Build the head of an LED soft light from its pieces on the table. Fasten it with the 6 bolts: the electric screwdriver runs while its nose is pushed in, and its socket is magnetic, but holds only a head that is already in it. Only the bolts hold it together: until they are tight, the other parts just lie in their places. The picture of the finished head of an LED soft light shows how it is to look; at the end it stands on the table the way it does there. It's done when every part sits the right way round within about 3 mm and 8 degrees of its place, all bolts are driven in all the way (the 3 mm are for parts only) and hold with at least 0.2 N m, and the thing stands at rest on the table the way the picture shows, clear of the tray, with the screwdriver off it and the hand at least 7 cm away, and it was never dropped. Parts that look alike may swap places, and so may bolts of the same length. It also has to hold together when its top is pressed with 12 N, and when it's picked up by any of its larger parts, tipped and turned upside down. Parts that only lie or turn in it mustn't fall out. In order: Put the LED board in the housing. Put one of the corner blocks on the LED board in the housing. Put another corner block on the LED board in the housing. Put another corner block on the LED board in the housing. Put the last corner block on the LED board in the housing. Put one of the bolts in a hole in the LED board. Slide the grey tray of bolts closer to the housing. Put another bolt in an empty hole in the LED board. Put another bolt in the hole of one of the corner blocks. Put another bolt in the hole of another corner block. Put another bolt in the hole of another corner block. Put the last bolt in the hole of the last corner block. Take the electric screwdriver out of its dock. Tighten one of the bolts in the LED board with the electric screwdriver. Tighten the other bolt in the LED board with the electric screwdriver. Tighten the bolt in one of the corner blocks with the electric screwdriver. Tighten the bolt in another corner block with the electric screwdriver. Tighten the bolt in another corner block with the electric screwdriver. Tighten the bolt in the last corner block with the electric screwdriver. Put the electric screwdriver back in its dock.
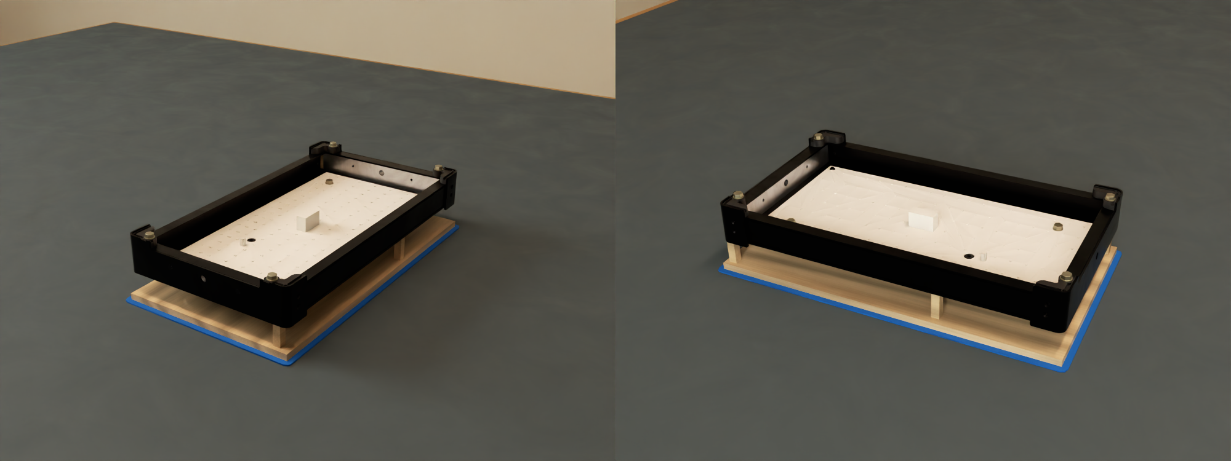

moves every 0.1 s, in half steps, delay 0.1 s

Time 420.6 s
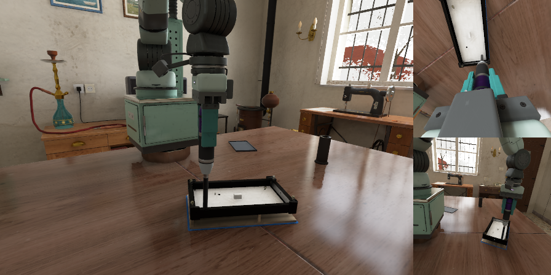C515 R502529355500600500518500402032e470410398

hold
hold
hold
hold
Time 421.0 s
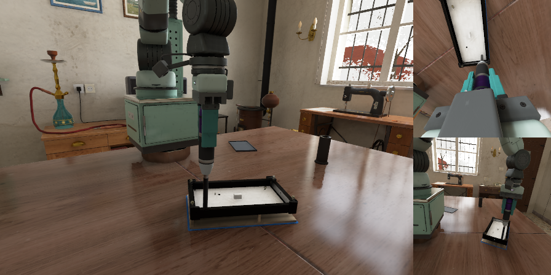C515 R502530355500600500518500402032e470410398

R500508500
hold
hold
hold
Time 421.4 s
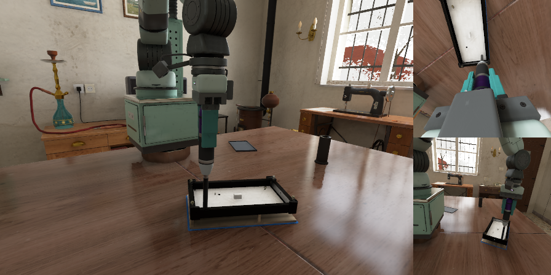C515 R502530355500600500518500402032e470410398

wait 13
R498500500
R498492500
R500482500
R500474500
R500464498
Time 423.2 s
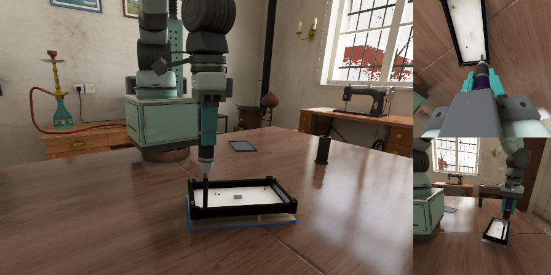C515 R502528355500600500518500402032e469409399

R502464500
R507464505
R517464509
R541464520
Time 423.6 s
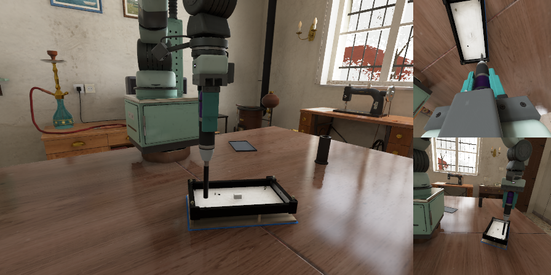C515 R502521355500600499518499402032e468406403

R568466534
R586476545
R592488548
R594498550
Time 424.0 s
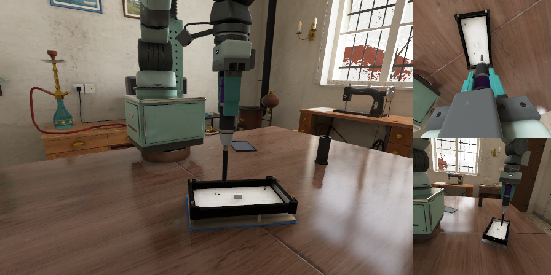C515 R515515362500600499518499402032e473403408

R593506552
R590516550
R584528545
R562532531
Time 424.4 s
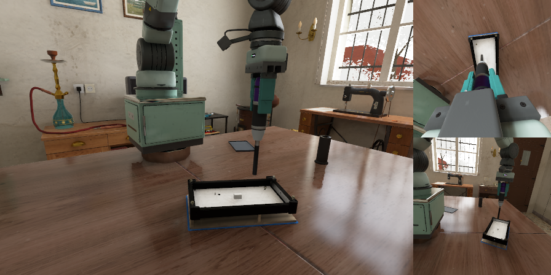C515 R534516372500600499518499402032e484405410

R536530517
R511524506
R504518501
hold
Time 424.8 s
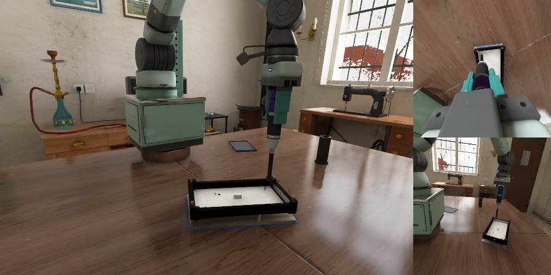C515 R543523377500600499518500402032e491410409

hold
R500498500
hold
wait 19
R502500500499500504500
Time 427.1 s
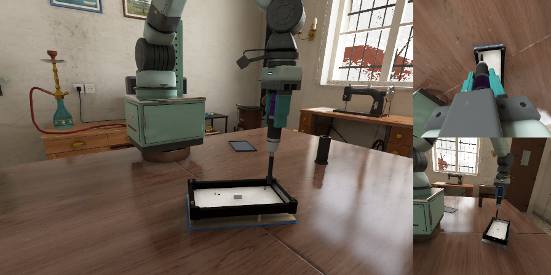C515 R543524377500600500518500402032e492410408

R508504501501500510500
R512508500500500514500
R512510500500500516500
R508508501500500512500
